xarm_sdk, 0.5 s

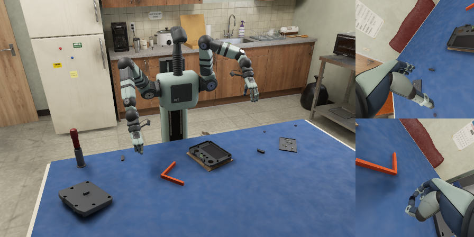R 531 -342 860, 5 1 -100, 100 1 5, 4, tips 15 27 90, 15 49 91, 6 38 54, -8 36 48. L 412 329 1037, 0 0 -100, -100 0 0, 81, tips 13 10 103, 18 -89 104, 3 -89 105, -11 -90 102. Base. Camera 1677 -441 1615, -87 23 -44, 27 96 -3
right.set_servo_cartesian([530.9, -342.0, 859.9, 177.2, -0.4, 90.8])
right.set_gripper_position(41)
right.move_thumb(14.6, 27.1, 90.1)
right.move_index(15.2, 49.4, 90.9)
right.move_middle(5.6, 37.8, 53.7)
right.move_ring(-8.4, 35.7, 48.0)
left.set_servo_cartesian([412.0, 328.8, 1036.8, 179.8, 0.0, -90.0])
left.set_gripper_position(850)
left.move_thumb(12.6, 10.3, 103.3)
left.move_index(17.7, -89.0, 104.3)
left.move_middle(3.4, -89.5, 105.3)
left.move_ring(-10.6, -90.1, 102.1)
base.move(0.0, 0.0, 0.0)

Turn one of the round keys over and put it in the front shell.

right.set_servo_cartesian([530.0, -245.5, 862.5, 177.9, 0.0, 96.6])
right.set_gripper_position(0)
right.move_thumb(14.7, 31.1, 88.0)
right.move_index(16.0, 46.8, 90.1)
right.move_middle(5.7, 37.8, 53.7)
right.move_ring(-8.4, 35.0, 48.6)
left.set_servo_cartesian([412.1, 329.4, 1036.6, 179.8, 0.0, -90.0])
